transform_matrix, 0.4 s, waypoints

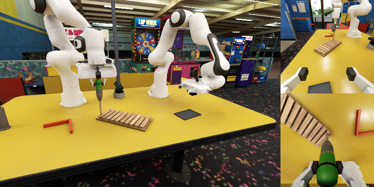R 370 -168 217, -1 0 -100, 1 -100 0, 36. L 450 339 172, 0 -99 -11, -100 0 0, 80. Camera 1155 -174 401, -91 29 -30, 30 95 1
right matrix: 1.000 0.010 -0.008 0.370 0.010 -1.000 -0.004 -0.168 -0.008 0.004 -1.000 0.217; gripper: 0.036
left matrix: -0.003 -1.000 0.001 0.450 -0.111 -0.001 -0.994 0.339 0.994 -0.003 -0.111 0.172; gripper: 0.080

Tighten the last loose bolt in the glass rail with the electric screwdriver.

right matrix: 1.000 0.009 -0.004 0.370 0.009 -1.000 -0.002 -0.168 -0.004 0.002 -1.000 0.213; gripper: 0.000
